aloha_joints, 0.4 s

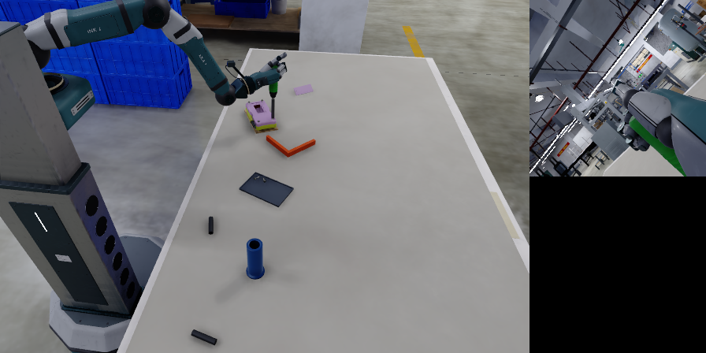R joints 58 75 79 -76 88, 488 -620 1006, 93 -35 15, -37 -92 15, 0, tips 67 94 79, 22 43 77, 5 41 74. Torso joints 710. Base. Camera -753 -730 1551, 74 10 -66, 13 -99 0
[1.013, 1.306, 1.378, -1.322, 1.539, 0.00, 0.067, 0.094, 0.079, 0.022, 0.043, 0.077, 0.005, 0.041, 0.074, 0.710, 0.000, 0.000, 0.000]

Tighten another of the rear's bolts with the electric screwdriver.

[1.014, 1.320, 1.366, -1.326, 1.542, 0.00, 0.065, 0.095, 0.080, 0.022, 0.044, 0.071, 0.005, 0.042, 0.067, 0.710, 0.000, 0.000, 0.000]
